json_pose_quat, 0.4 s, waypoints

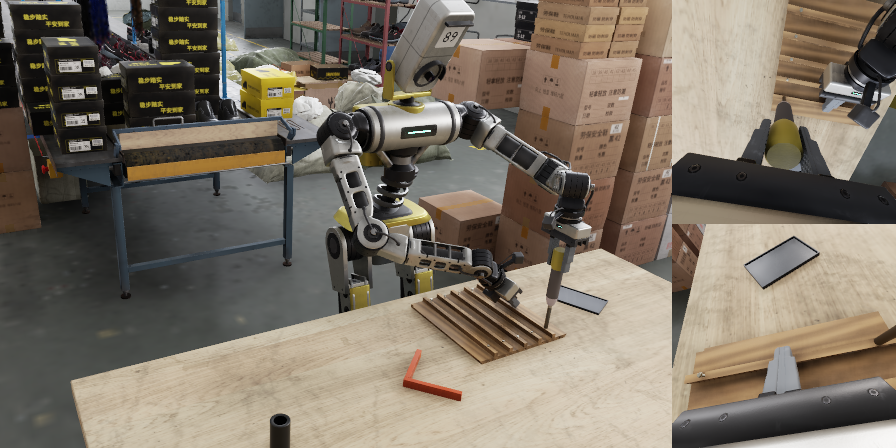R 399 165 37, 0 70 -71, 100 1 1, 0. L 518 165 210, 0 0 -100, -100 3 0, 36. Base. Camera 1486 -1018 897, -80 45 -39, 47 88 5
{"right": {"position": [0.399, 0.165, 0.037], "rotation": [0.267, -0.649, -0.660, -0.269], "gripper": 0.000}, "left": {"position": [0.518, 0.165, 0.210], "rotation": [0.001, -0.697, 0.717, 0.003], "gripper": 0.036}, "base": [0.000, 0.000, 0.000]}

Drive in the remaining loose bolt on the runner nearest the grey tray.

{"right": {"position": [0.398, 0.164, 0.031], "rotation": [0.265, -0.650, -0.662, -0.263]}, "left": {"position": [0.518, 0.167, 0.205], "rotation": [-0.002, -0.700, 0.714, 0.001], "gripper": 0.000}}
